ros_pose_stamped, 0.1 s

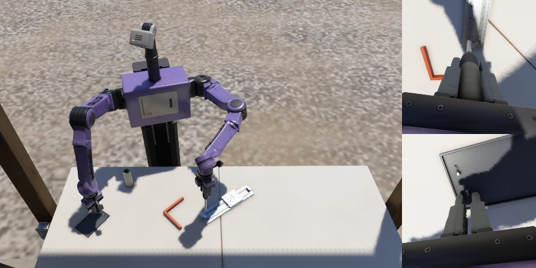R 433 -411 27, -7 -5 -100, 63 -78 -1, 12. L 590 128 203, 0 0 -100, 96 27 0, 29. Base. Camera 1498 -99 1486, -70 16 -70, 24 97 -2
right_pose: {position: {x: 0.4329, y: -0.4113, z: 0.0267}, orientation: {x: 0.941, y: 0.335, z: -0.040, w: 0.011}}
right_gripper: {position: 0.0120}
left_pose: {position: {x: 0.5905, y: 0.1285, z: 0.2027}, orientation: {x: 0.605, y: 0.796, z: 0.000, w: 0.001}}
left_gripper: {position: 0.0293}
base: {forward: 0.0000, left: 0.0000, turn_left: 0.000}

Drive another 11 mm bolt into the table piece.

right_pose: {position: {x: 0.4318, y: -0.4121, z: 0.0270}, orientation: {x: 0.942, y: 0.333, z: -0.042, w: 0.014}}
right_gripper: {position: 0.0080}
left_pose: {position: {x: 0.5901, y: 0.1275, z: 0.2039}, orientation: {x: 0.605, y: 0.796, z: 0.000, w: 0.001}}
left_gripper: {position: 0.0003}
